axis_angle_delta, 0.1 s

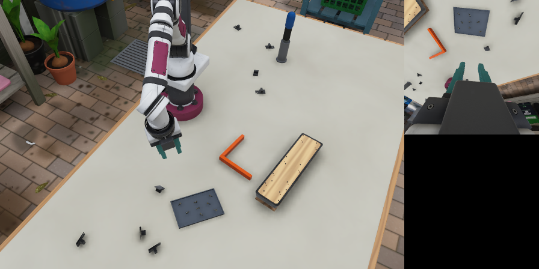R 189 -347 987, -3 22 -98, -66 -74 -15, 32. Camera 539 -804 1764, -31 55 -78, 87 49 1

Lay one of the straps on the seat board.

position: -1.6 -1.7 -4.5; rotation: 0.24 0.23 -0.94 18.6
